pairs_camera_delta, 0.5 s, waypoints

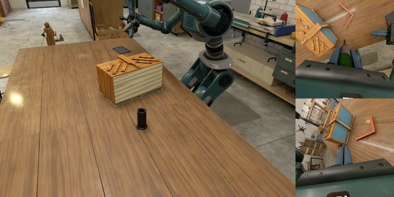R -110 -420 1458, 0 82 -57, -73 39 56, 2. L -88 -486 1213, -1 85 53, 23 -51 83, 31. Base. Camera 1373, 0 -85 -53

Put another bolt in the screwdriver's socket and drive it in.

R: position x=+30 y=+6 z=-78 rotation rx=-13.0 ry=-27.8 rz=+24.2 grip=-2 | L: position x=+12 y=-43 z=+49 rotation rx=+0.0 ry=+0.1 rz=+0.0 grip=-30
